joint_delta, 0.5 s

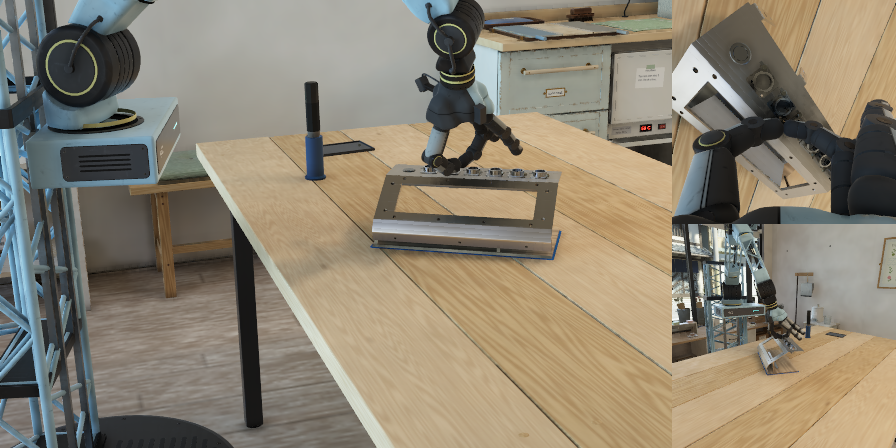R joints 15 34 13 111 23 34 -54, 694 48 124, 8 34 -94, 84 48 24, 0, tips 0 -13 157, 30 112 168, 0 9 159, -30 111 168. Torso joints 464. Camera 408 -1680 579, 3 95 -31, 100 -4 -3

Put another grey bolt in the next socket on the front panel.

R500502501501501497499500t500500500i500505496m500498499r500500500
